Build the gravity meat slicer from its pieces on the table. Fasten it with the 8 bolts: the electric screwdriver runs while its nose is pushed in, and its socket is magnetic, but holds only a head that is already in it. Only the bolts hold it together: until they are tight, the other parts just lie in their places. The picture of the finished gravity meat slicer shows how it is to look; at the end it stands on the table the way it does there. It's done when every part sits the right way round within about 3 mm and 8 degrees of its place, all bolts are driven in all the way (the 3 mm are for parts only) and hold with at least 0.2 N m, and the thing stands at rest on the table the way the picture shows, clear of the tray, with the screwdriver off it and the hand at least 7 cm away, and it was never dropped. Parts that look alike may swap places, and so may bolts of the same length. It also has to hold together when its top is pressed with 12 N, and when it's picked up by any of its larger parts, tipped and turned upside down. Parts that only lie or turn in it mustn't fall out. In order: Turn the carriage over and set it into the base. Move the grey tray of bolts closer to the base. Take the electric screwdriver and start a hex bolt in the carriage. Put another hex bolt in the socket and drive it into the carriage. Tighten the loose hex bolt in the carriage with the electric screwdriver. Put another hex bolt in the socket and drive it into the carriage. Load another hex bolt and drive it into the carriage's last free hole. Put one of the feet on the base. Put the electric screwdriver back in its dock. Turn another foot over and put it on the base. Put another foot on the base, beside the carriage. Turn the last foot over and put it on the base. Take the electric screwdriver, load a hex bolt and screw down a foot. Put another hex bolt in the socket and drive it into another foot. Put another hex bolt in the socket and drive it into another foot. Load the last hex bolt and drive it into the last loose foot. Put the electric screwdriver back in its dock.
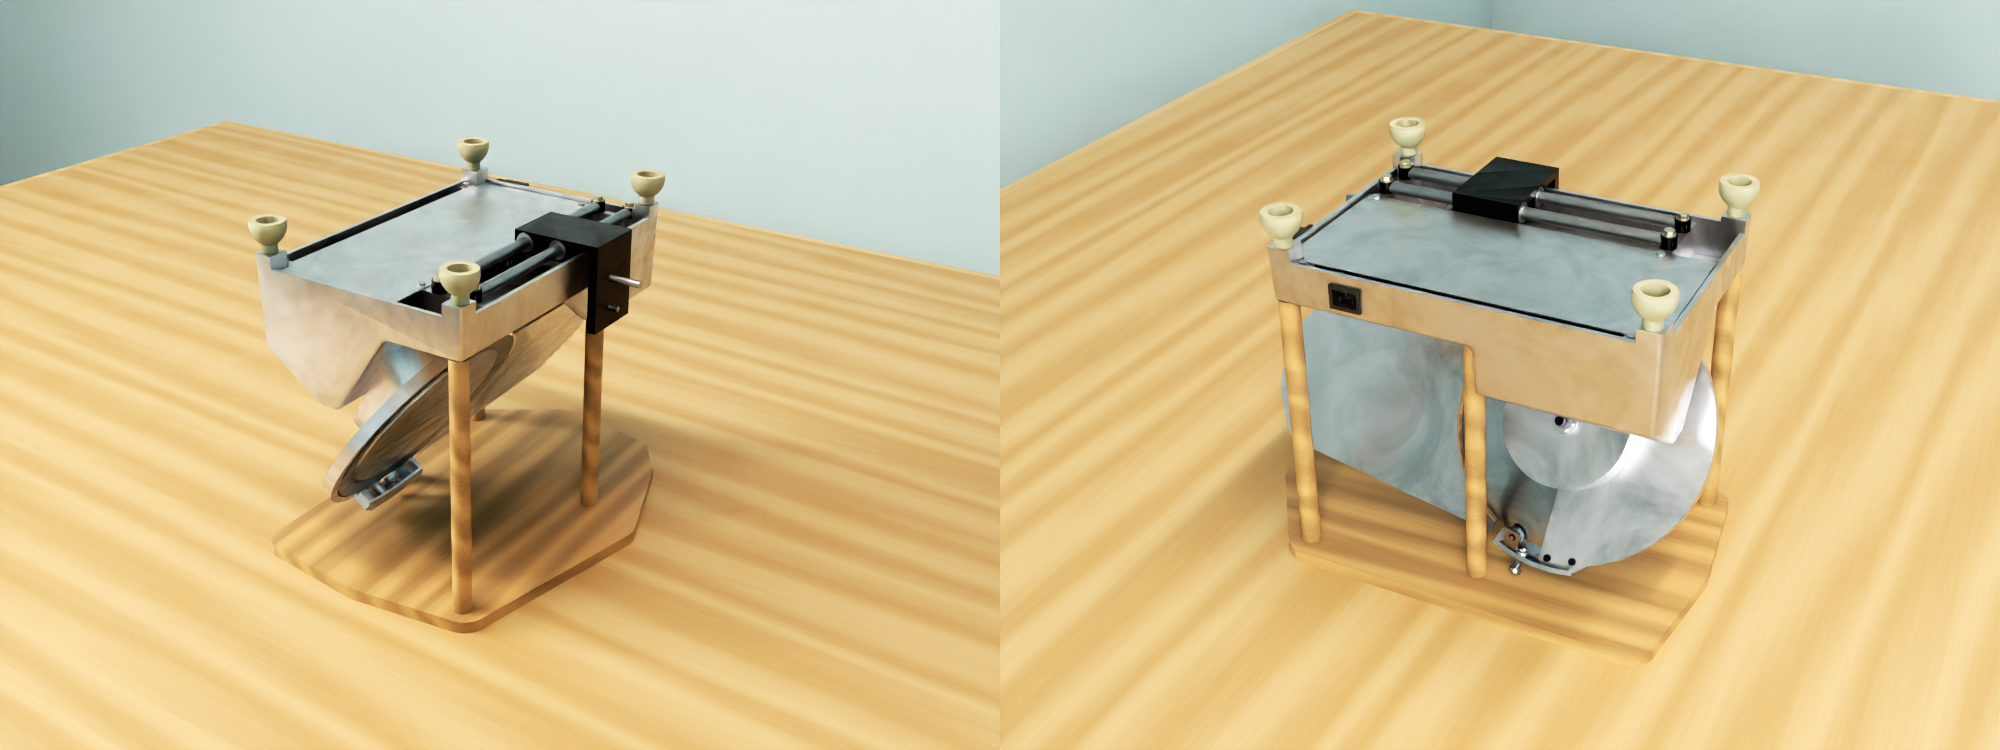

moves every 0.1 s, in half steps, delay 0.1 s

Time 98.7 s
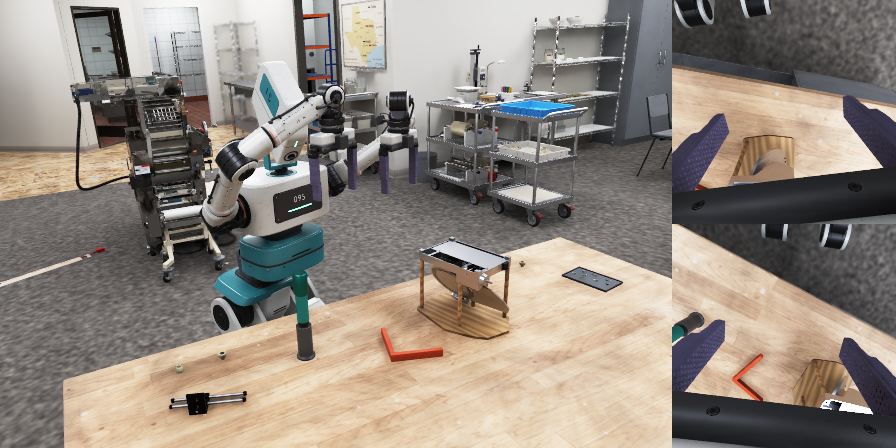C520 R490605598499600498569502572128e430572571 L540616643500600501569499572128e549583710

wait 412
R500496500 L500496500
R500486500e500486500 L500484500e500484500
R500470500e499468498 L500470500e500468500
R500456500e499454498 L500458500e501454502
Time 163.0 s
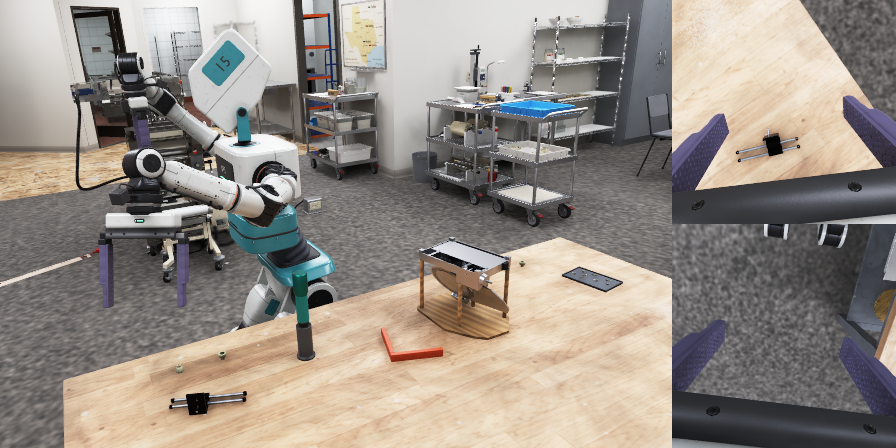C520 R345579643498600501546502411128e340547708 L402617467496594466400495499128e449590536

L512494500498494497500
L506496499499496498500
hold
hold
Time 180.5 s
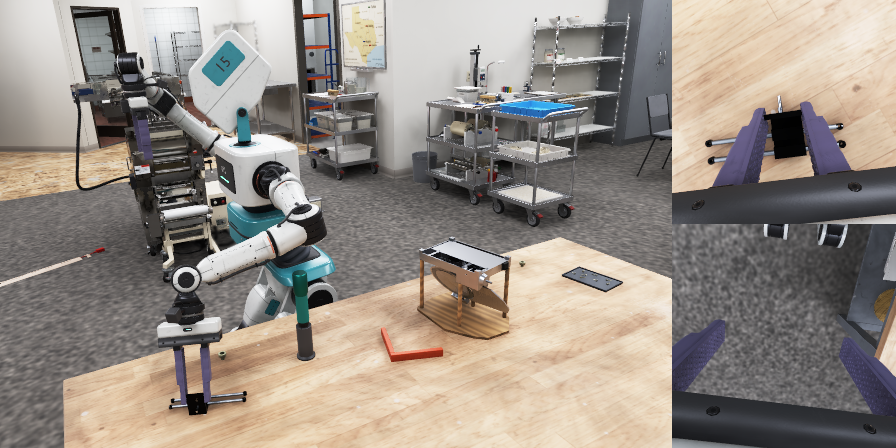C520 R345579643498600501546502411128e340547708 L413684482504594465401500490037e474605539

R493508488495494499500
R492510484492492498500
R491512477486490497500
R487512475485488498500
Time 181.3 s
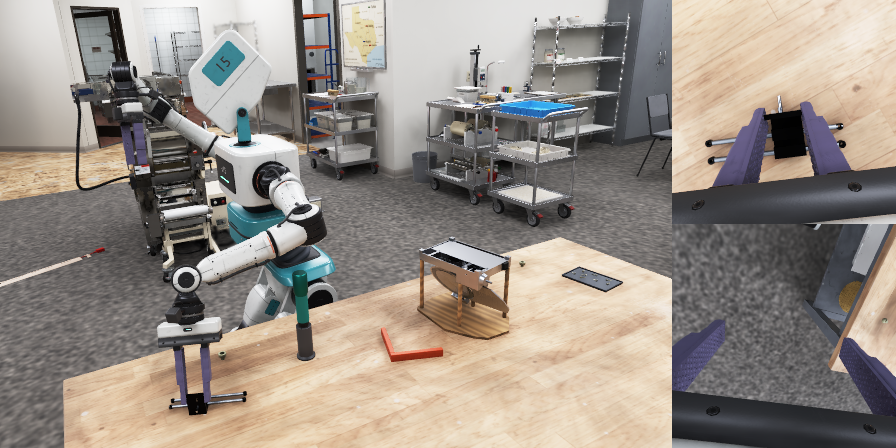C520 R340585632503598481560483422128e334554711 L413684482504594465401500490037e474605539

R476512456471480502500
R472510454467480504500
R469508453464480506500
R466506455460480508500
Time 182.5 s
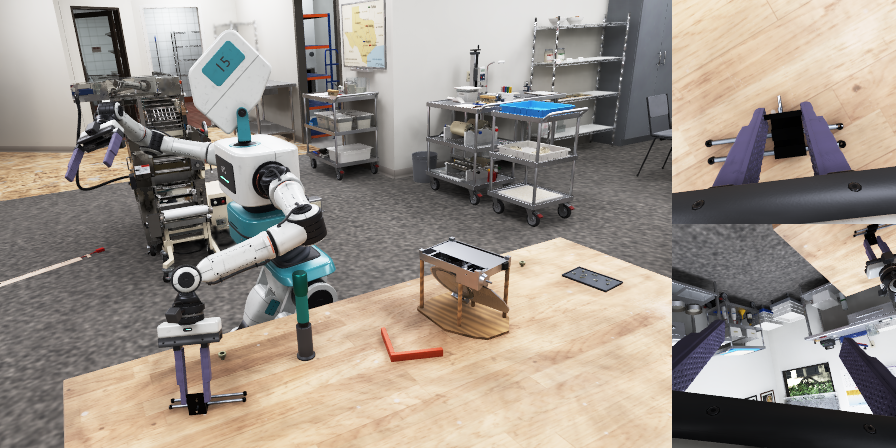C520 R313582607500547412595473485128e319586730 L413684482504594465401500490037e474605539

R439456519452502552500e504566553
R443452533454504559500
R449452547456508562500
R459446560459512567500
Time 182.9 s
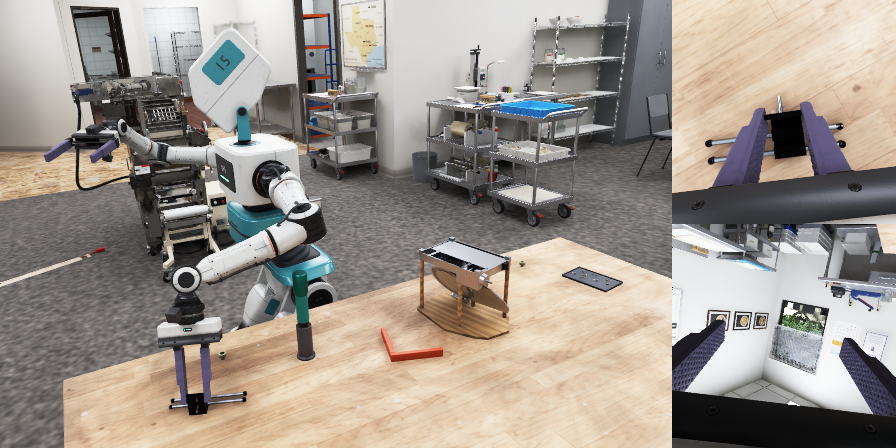C520 R300572613486511402599510487128e320600742 L413684482504594465401500490037e474605539

R473446570462518572500e528552562
R485446584463522578500
R503450590469526584500e541540564
R520456591476528587500
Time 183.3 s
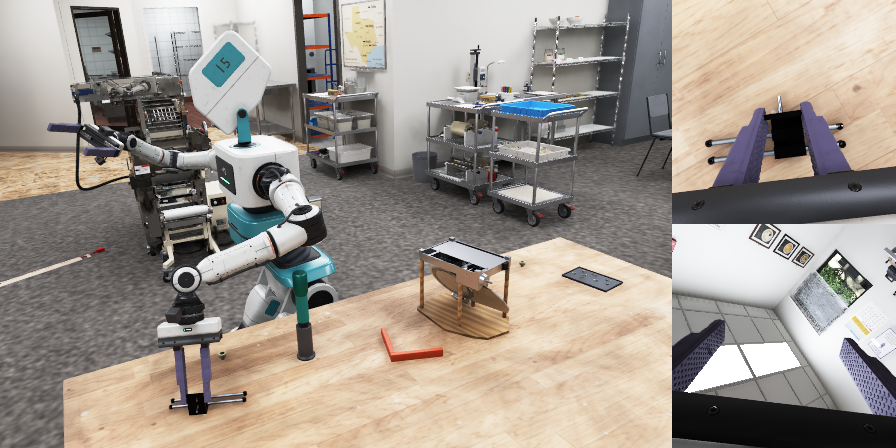C520 R295562627478477405581550469128e326611756 L413684482504594465401500490037e475606539

R535472584485530587500
R542488568494530583500
R536502548505530577500
R529514532513528567500e532506534
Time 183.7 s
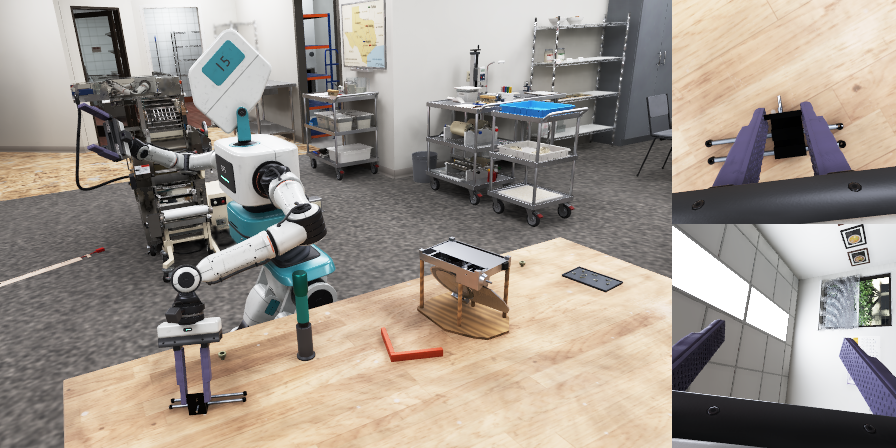C520 R303555647483452414518584449128e336616769 L413684482504594465401500490037e474605539

R516524523516528558500
R501528518519530551500
R494526518520532549500e522502521
R487526517519532547500
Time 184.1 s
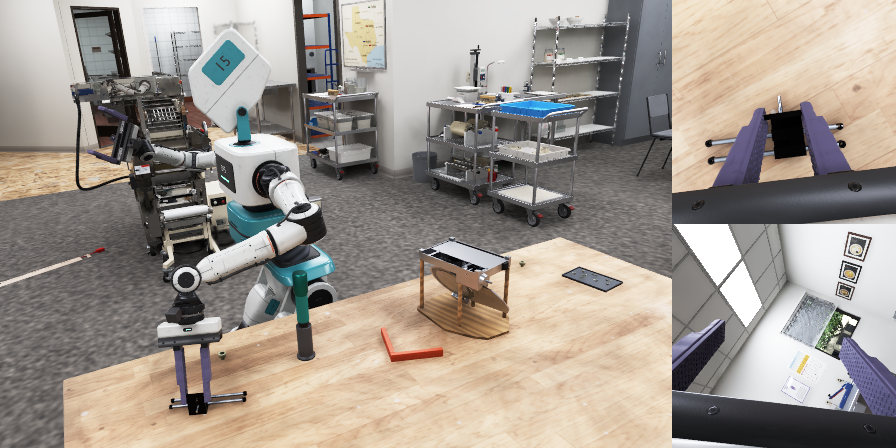C520 R306560652483457411469588463128e343616776 L413684482504594465401500490037e474605539

R484524517521532546500
R483520518522532548500e519494516
R483516518522532548500
R483514518522530548500
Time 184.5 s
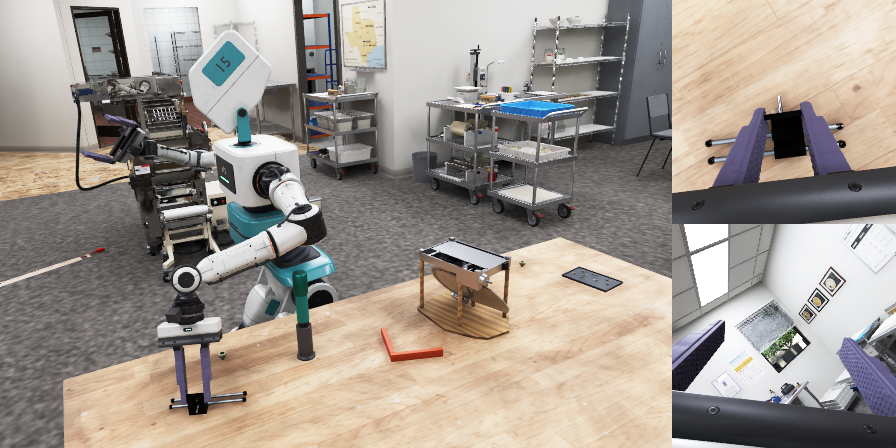C520 R304564655477463410437576485128e348616780 L413684482504594465401500490037e474605539

R489508516521530550500
R492504517521528550500
R493500516520528549500
R498496513518526550500
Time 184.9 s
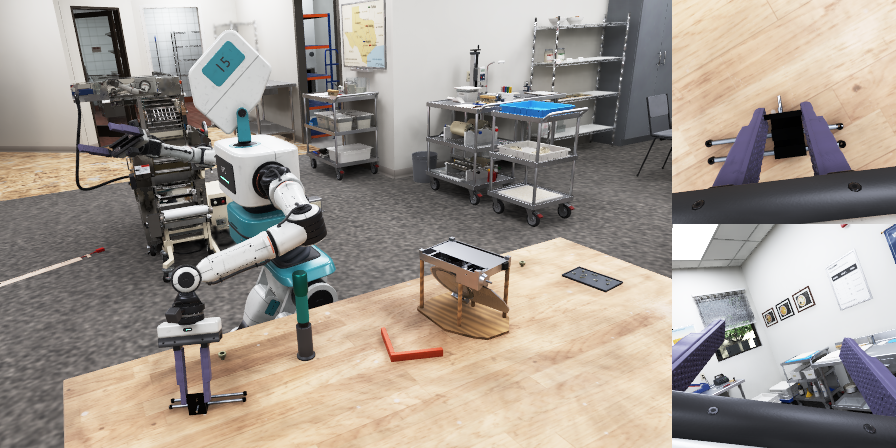C520 R301566659468468411411542516128e351613783 L413684482504594465401500490037e474605539

R502492511519522551500
R505490509519520551500e510482508
R511490503517520551500e510480508 Le500496500
R516486500518520557500e507476508
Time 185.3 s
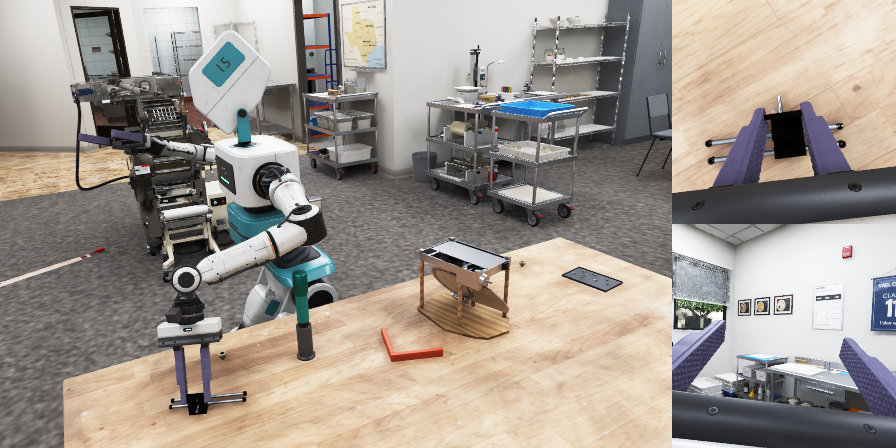C520 R301565661466468412406509533128e354611785 L413684482504594465401500490037e474606539

R520486497520518560500e506474506 Le499496498
R517490494517514555500
R517490490516512553500e498468501
R516494483516512553500
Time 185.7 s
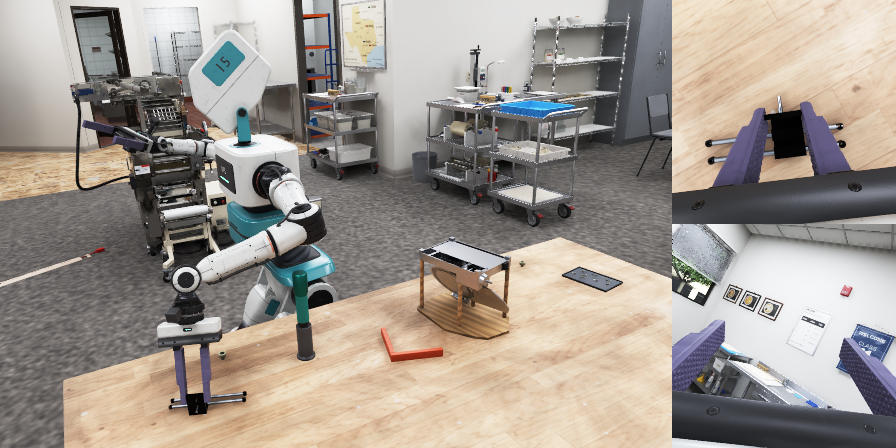C520 R305563660469465412419461544128e355606786 L413684482504594465401500490037e474605539

R514500473516508553500
R510504466517504555500e481436484
R511516456516498553500
R510526452514492546500e467430464
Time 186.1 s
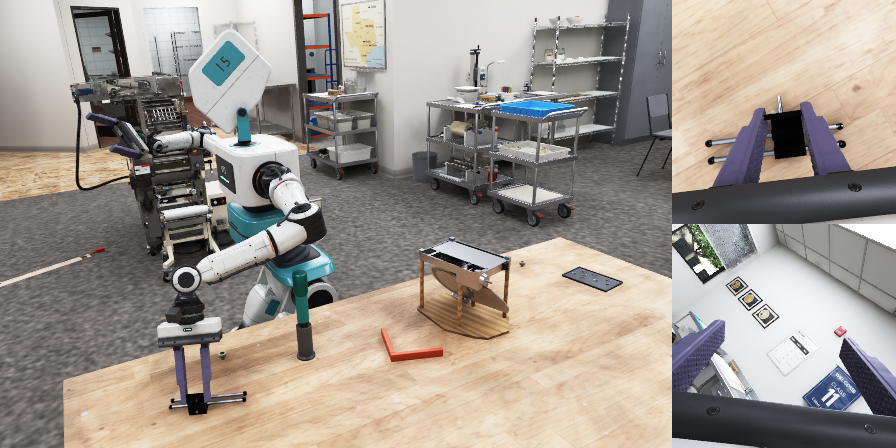C520 R308564654479466409445427540128e352594785 L413684482504594465401500490037e474605539

R511530453512488539500
R513536457512486535500
R517540459511484530500
R524544462512482528500
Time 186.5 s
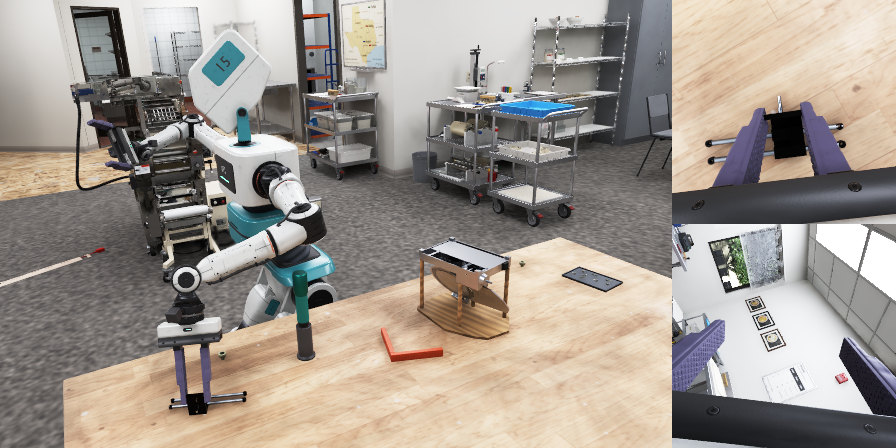C520 R310570645495470405464412530128e345579776 L413684482504594465401500490037e474605539

R528546465511480526500e472456447
R532548469510478524500
R534550472509476523500
R536550478510476520500e477472446
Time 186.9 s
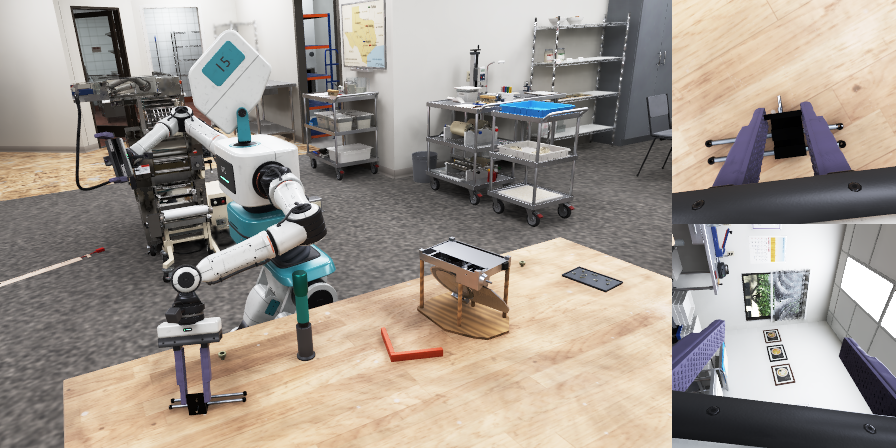C520 R317582637518480404481403516128e339570765 L413684482504594465401500490037e474605539

R536548483509476518500
R537546484508476514500
R535544488507478512500e483484452
R534542494507478512500
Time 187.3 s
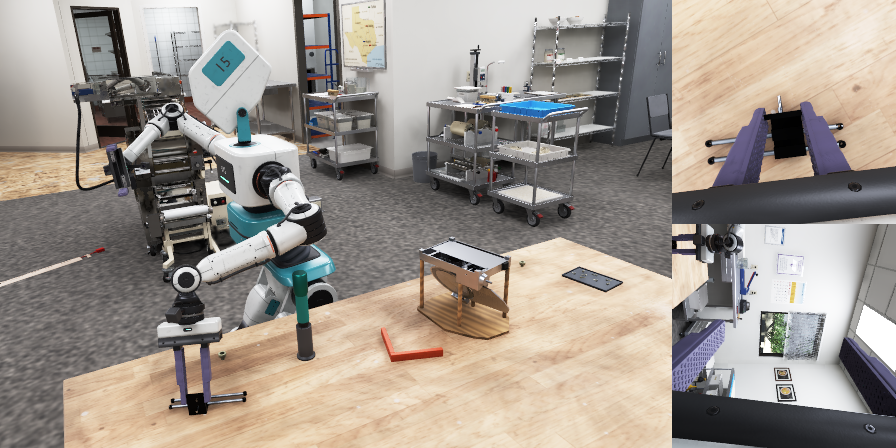C520 R325592633538489408491401508128e334566754 L413684482504594465401500490037e474605539

R532538495506480510500
R528534497505482509500e489492462
R526530501504482507500
R522526501506484506500
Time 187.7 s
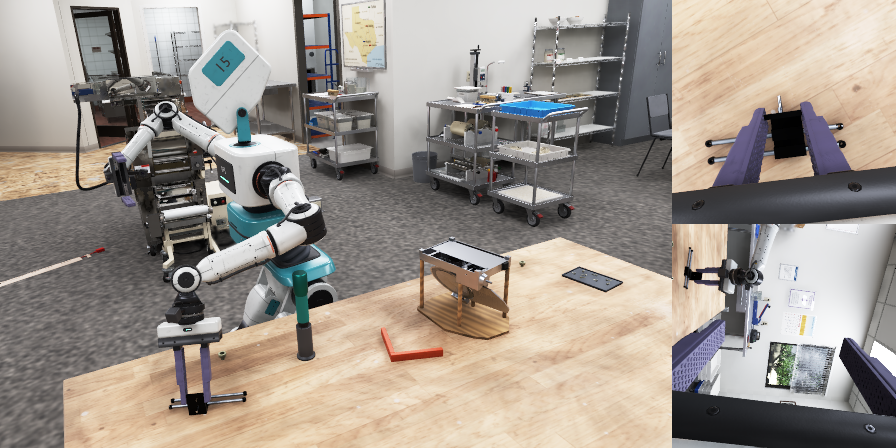C520 R332600632552497414498400503128e331564745 L413684482504594465401500490037e474605539

R519522500505488504500
R515518502502490503500
R513514502502492503500e496496482
R507510500501494502500
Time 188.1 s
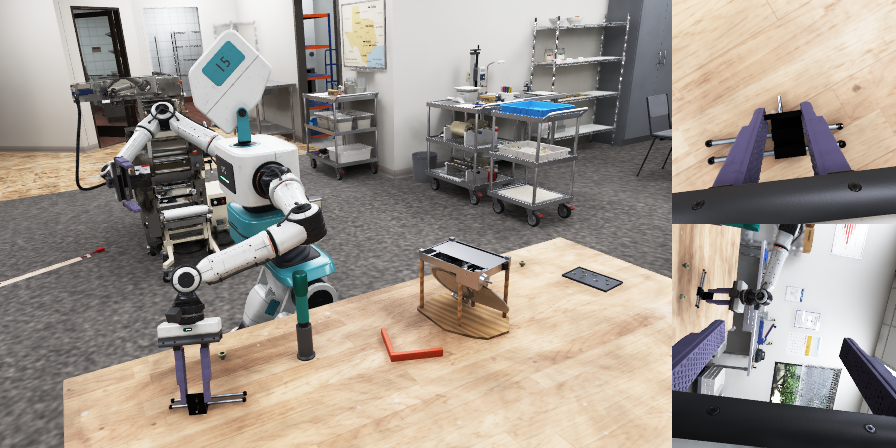C520 R335605633559501420501400500128e329564740 L413684482504594465401500490037e474605539

R504504500
hold
hold
hold
hold
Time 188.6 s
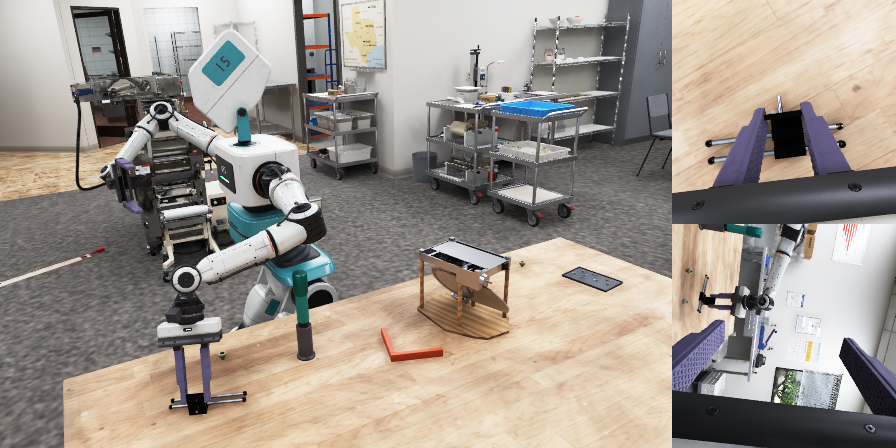C520 R336606633561501421501400500128e329563738 L413684482504594465401500490037e474605539

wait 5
L500494500
Re499504505 L499486498
R498500501e498510508 L498468497
Re499510510 L499452498
R498500501501500502500 L495442510504504502500
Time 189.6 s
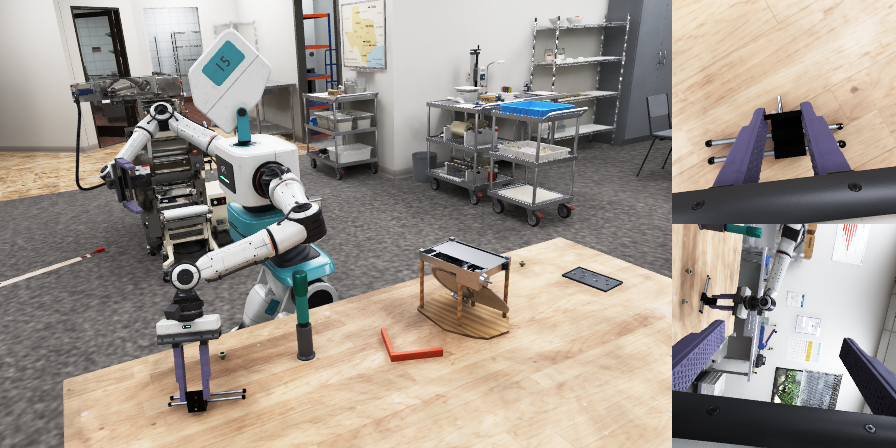C520 R336606633561501421501400500128e329564739 L413681482504594465401500490037e475604539

L489438521509506504500
L479442539518512506500
L468448559526518508500
L461452575531524512500
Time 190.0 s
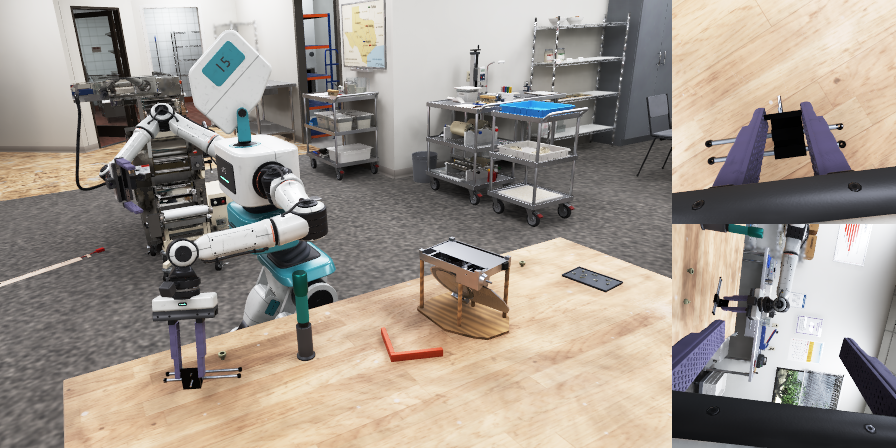C520 R336606633561502421502400499128e329565740 L410669486499596472400498495037e476603540

L456454585535526516500
L455452591537528519500
L453450592537530522500
L451450593535528523500
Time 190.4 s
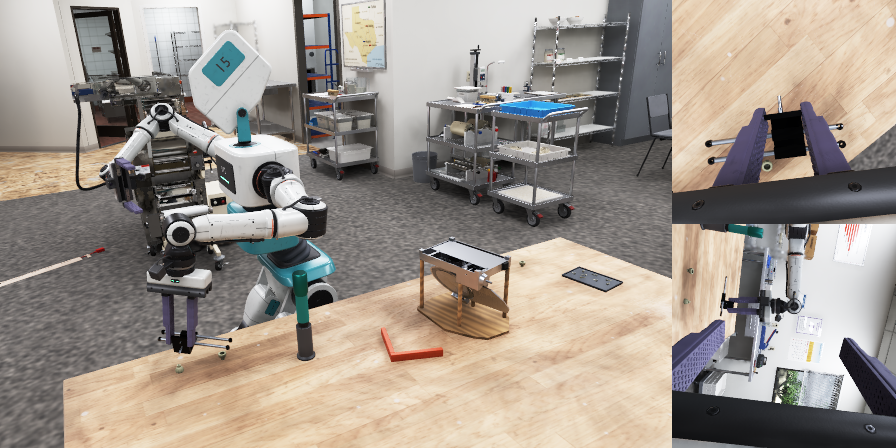C520 R336606633561502421502400499128e329565740 L401658504485599498402485512037e476602540

L451450593536528525500
L451448593534528526500
L450446591532526530500
L450446591530526531500
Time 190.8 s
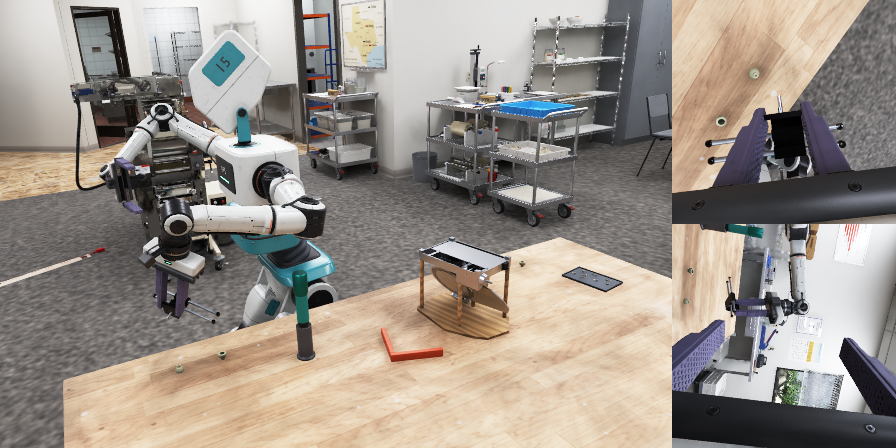C520 R336606633561502421502400499128e329565740 L392648522472593524409466525037e475601539

L452448590531524532500
L454448589531524535500
L451446586529522536500
L451446586529520536500
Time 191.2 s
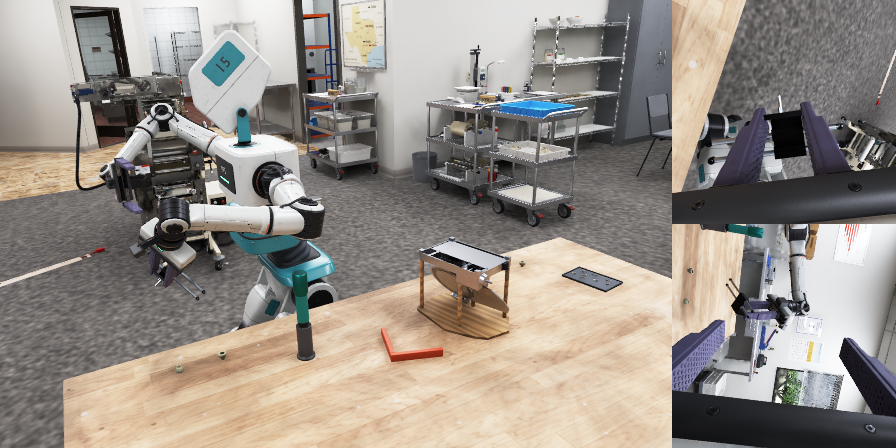C520 R336606633561502421502400499128e329564740 L380635544457573553429436530037e474602539

L454444589528518539500e500498500
Re498504504 L457442587527516540500
L459442586527514540500
L459442586528512542500
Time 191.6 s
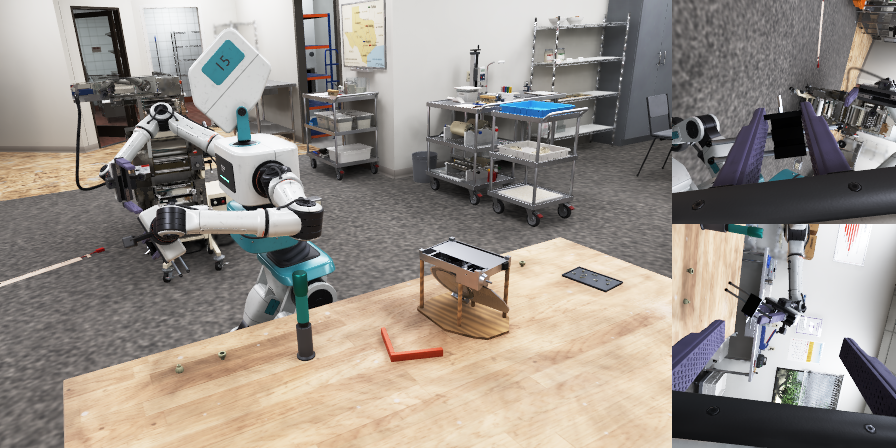C520 R336606633561502421502400499128e328564740 L371625561450550571451416525037e473602539

L459440583526510543500
L461444575524506539500e485506495
L466450567522504536500
L475462551517502527500
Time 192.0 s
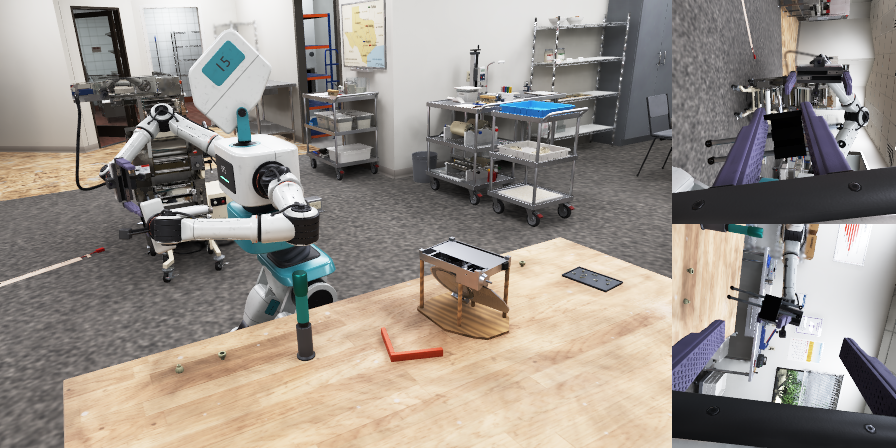C520 R336606633561502421502400499128e329565740 L362612579446519582482402510037e471605538

L482476532510502517500
L490488518505500509500
L496496505502500503500
hold
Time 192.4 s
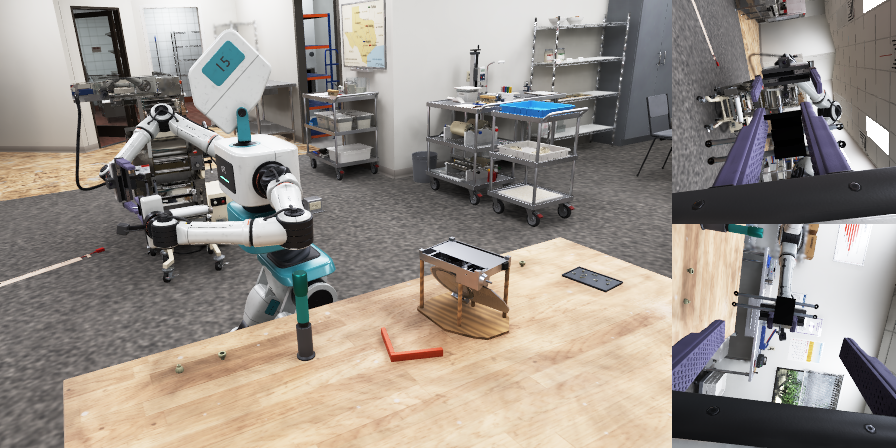C520 R336606633561502421502400499128e329565740 L357605589445500584500400500037e468607538

hold
hold
hold
R499500503 L499500503 B500500494
R496500512500504500500 L490500511500504500500 B500500479
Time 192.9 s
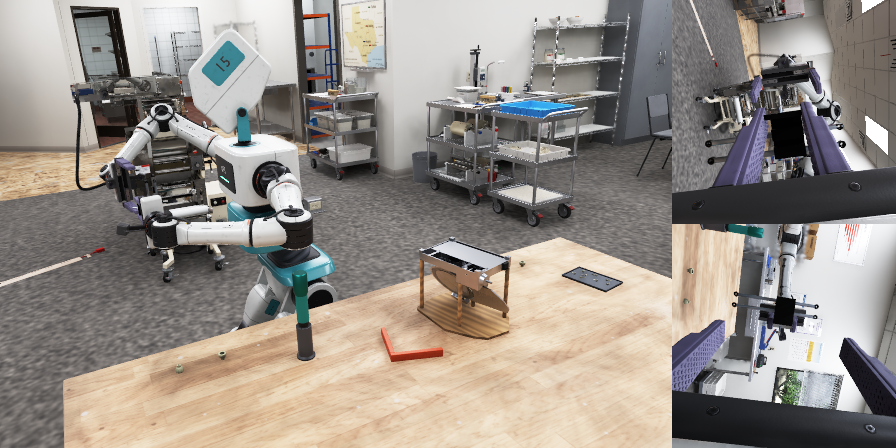C520 R336606633561502421502400499128e329565740 L357605589446500584500400500037e468607538

R488500531500508500500 L475498524500508500500 B500500462
R485500542500510500500 L468498536502510499500 B500500453
R490500534500510500500 L477498531502508499500 B500500456
R499500510500504500500 L494500509 B500500469
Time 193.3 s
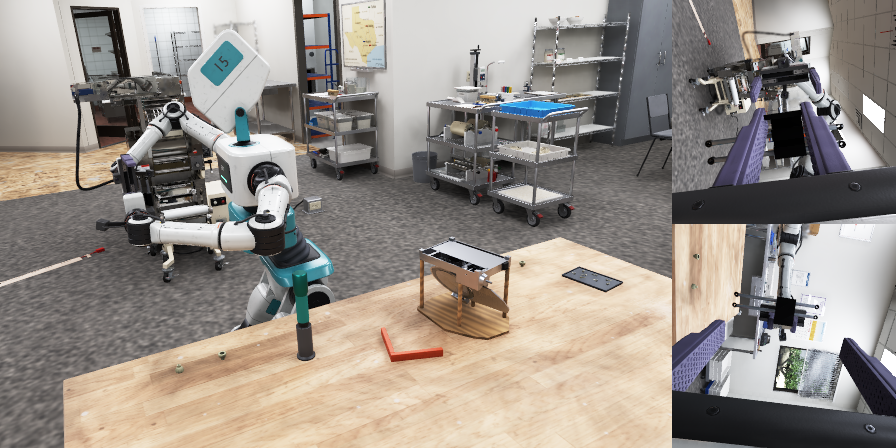C520 R331606648548502412502400499128e339565756 L345605602459500591500400500037e447609535

R506500482500494500500 L512500481501494502500 B500500487
R509500462500488500500 L523500465501490502500
R508500460500488500500 L525498464500490500500
R505500474 L517498478500494500500
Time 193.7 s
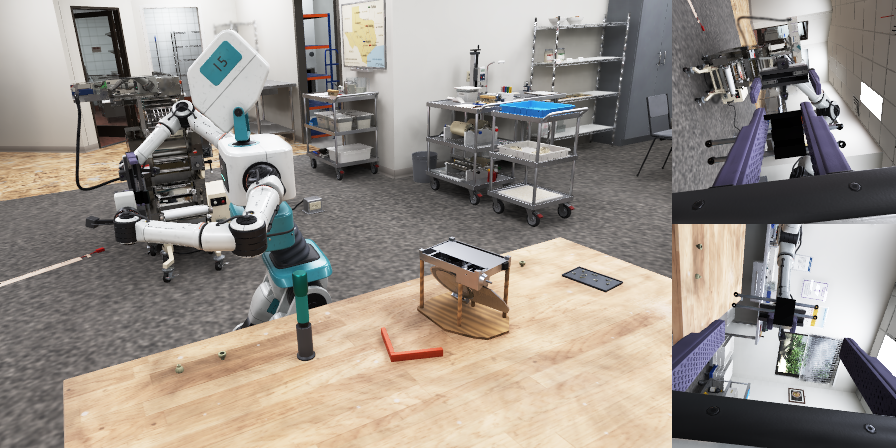C520 R330606653544502410502400499128e342565759 L341605606463499593500400499037e442609534

L508498493
R501500497500500500500
hold
L500500500
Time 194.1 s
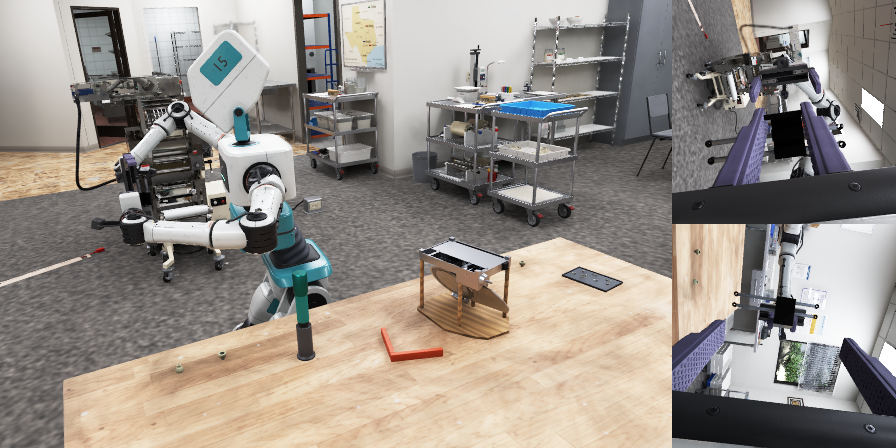C520 R331606648548502412502400499128e340565755 L345605602459499591500400500037e446607534

hold
hold
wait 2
B496500500
B489500500
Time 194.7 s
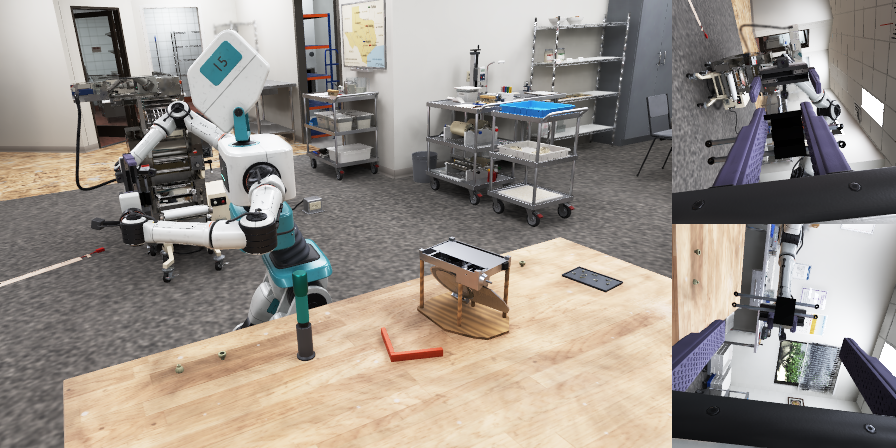C520 R331606648548502412502400499128e340565755 L345605602459499591500400500037e446607534

B479500500
B470500500
B461500500
B454500500
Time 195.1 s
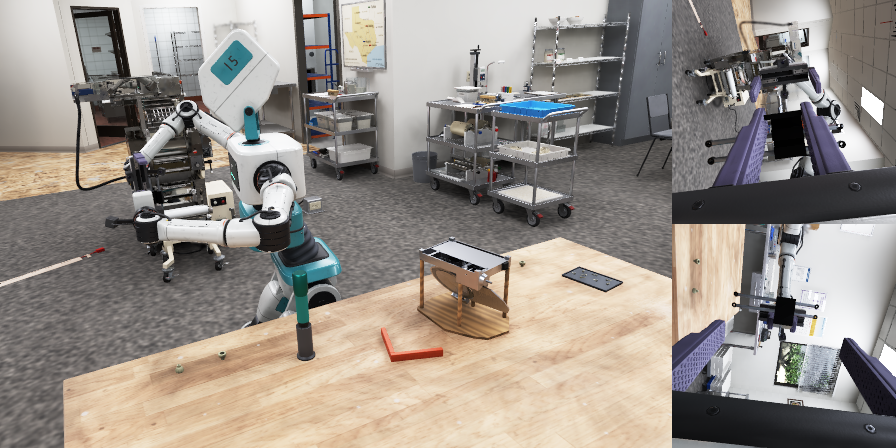C520 R341606652548502412502400499128e348565758 L354605605460499591500400500037e454607537

B447500499
B442500499
B437500500
B434500500
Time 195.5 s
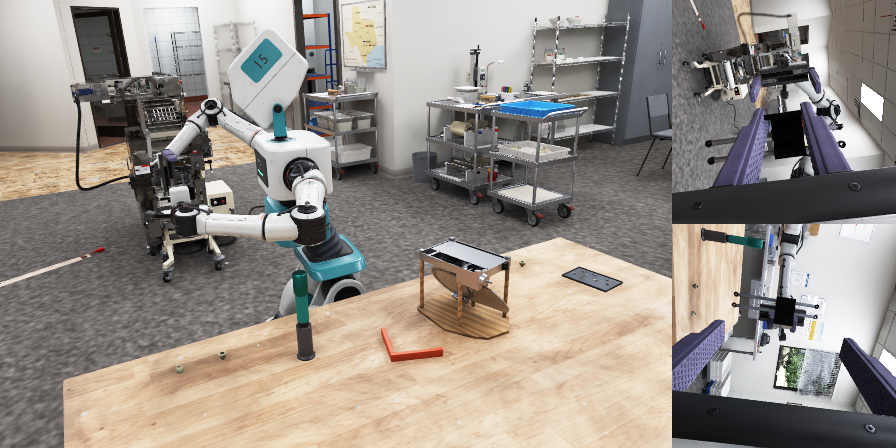C520 R360606658548502412502400499128e370565765 L374605612460499591500400500037e475607544

B433500500
B432500499
B433500499
B435500500
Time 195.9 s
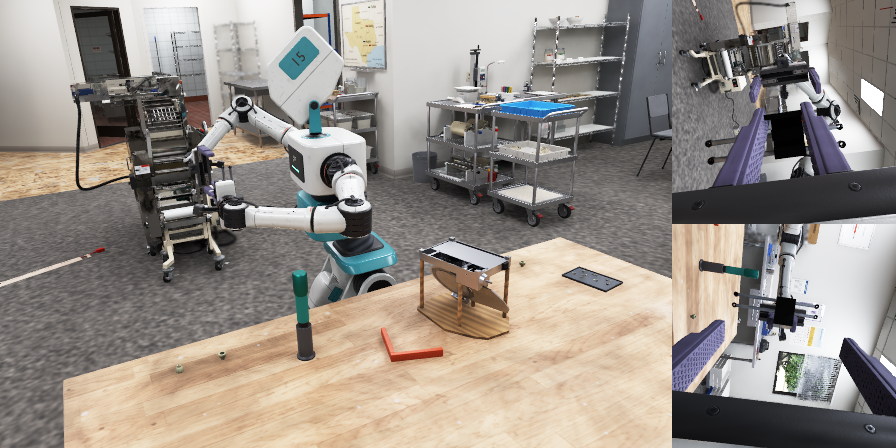C520 R392606669548502412502400499128e398565775 L405605623460499591500400500037e503607554

B438500500
B443500500
B449500500
B455500500
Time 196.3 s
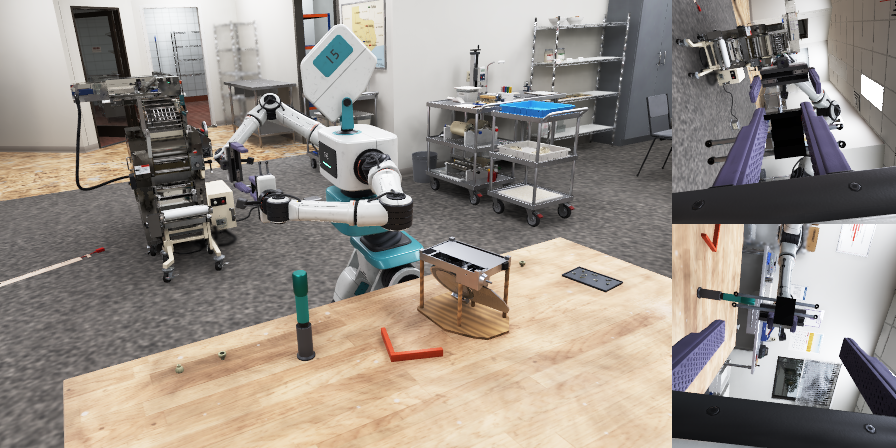C520 R417606678548502412502400499128e424565784 L431605632460499591501400500037e529607562

B463500499
B472500499
B481500500
B490500500
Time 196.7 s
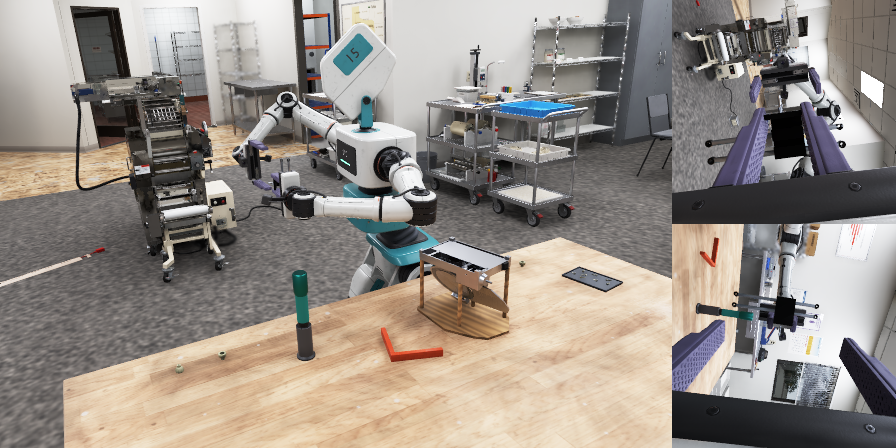C520 R432606683547502412502400499128e440565790 L445605637460499592501400500037e545607568

R499500498 L499500498 B497500502
R500502496500498500500 L501500497 B500500506
R501500490 L505500492500498500500 B501500512
R505500485500496500500 L511498487500496500500 B501500518
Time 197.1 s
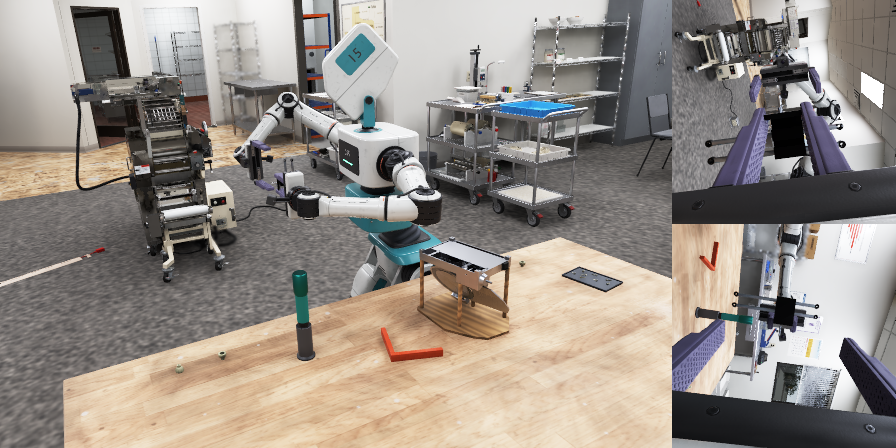C520 R433606681549502413502400499128e441565789 L447605636459500591500400500037e549607569

R506500482500494500500 L514498484500494500500 B501500524
R505500481500494500500 L514500484502494499500 B501500530
R506498480500496500500 L516500483502496499500 B501500536
R507500481500496500500 L516500483500496500500 B502500542
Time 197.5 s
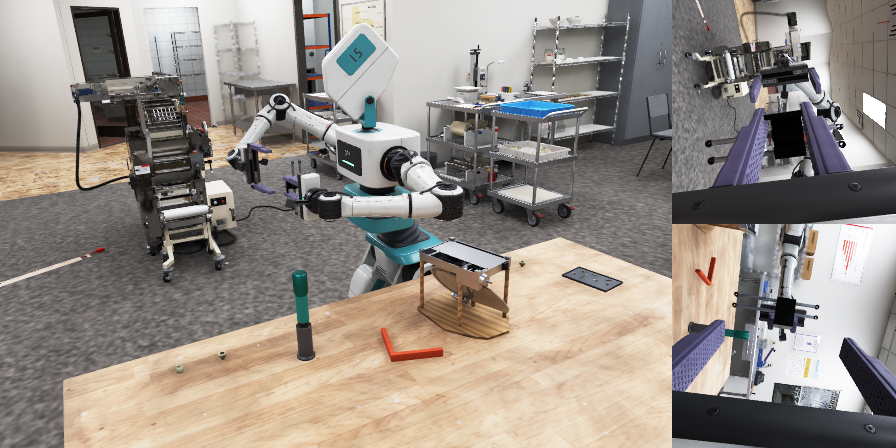C520 R436606669559502419502400499128e434565778 L456605625448500585500400500037e563605571

R508500483500494500500 L517498485501494502500 B502500547
R508500483500494500500 L516500488 B502500552
R510500485500496500500 L515500491500496500500 B503501557
R510500485500496500500e494510490 L514500489500496500500 B503501562
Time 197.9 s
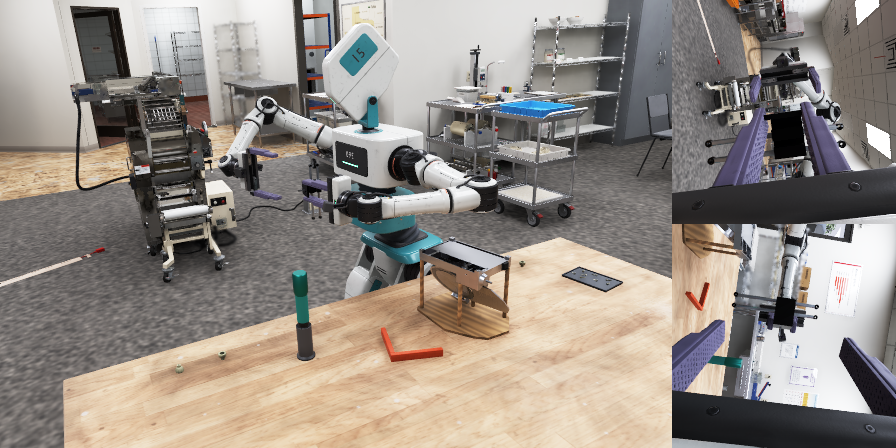C520 R444606651574502432502400499128e423565757 L472605611433499574501400500037e586603578

R508500486500496500500e492516495 L515500491500496500500 B503500566
R508500490 L513500494502496499500 B504500569
R508500493500498500500e493514497 L512498497 B504500573
R508500490500496500500 L511498495500498500500 B504500576
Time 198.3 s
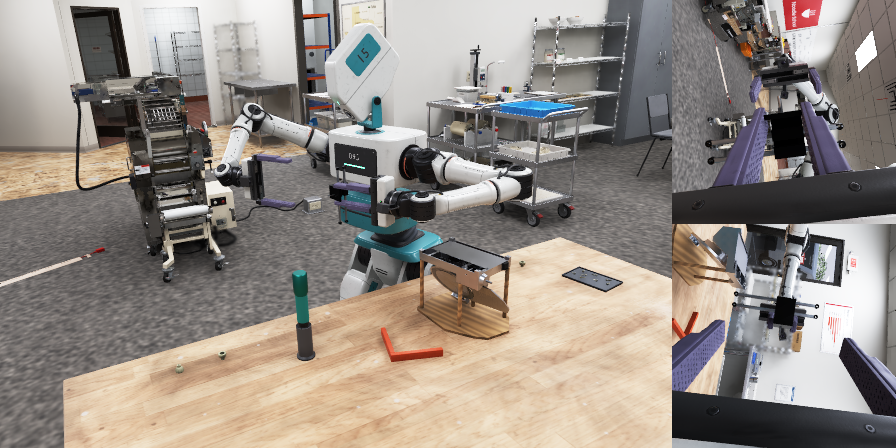C520 R457606633586502448502400500128e413568731 L492605600419500558500400500037e614601592

R508500493e494514494 L511500495500496500500 B504500578
R509500495500498500500 L511500498 B504500580
R507500496e496512498 L509498499501498502500 B504501582
R507500496500498500500 L506498499 B504501583
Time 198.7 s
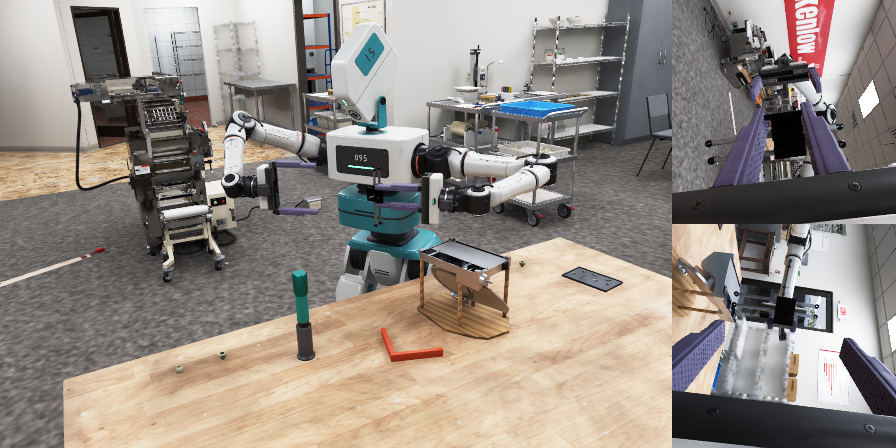C520 R480606612597502476502400500128e409570699 L523605591405500532500400500037e639599616

L506500499 B504500584
R502498499 L503498501500500500500 B504500584
R500500500e495506503 B504500584
B504500583
